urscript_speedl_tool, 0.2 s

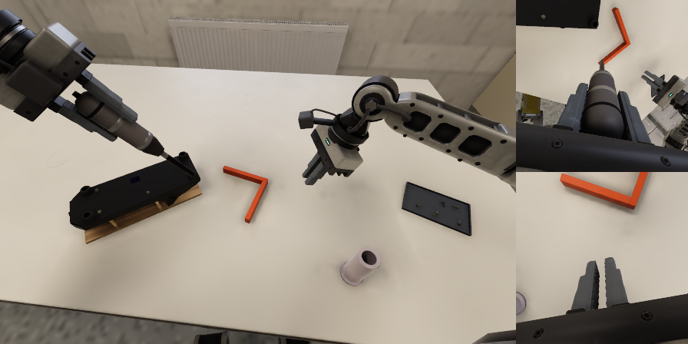R 118 396 317, -35 94 -3, -18 -3 98, 9. L -215 215 278, 52 85 7, 78 -50 37, 35. Base. Head -6 50. Camera 492, 0 77 64, 100 0 0

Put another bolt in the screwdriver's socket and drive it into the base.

speedl(in_tool([-0.209, -0.053, -0.056, 0.01, -0.21, -0.04]), a=5) # right
rq_move(233) # right
speedl(in_tool([-0.005, 0.046, 0.087, -0.23, -0.10, -0.83]), a=5) # left
rq_move(197) # left
set_base([0.000, 0.000, 0.00])
set_head([0.00, 0.00])
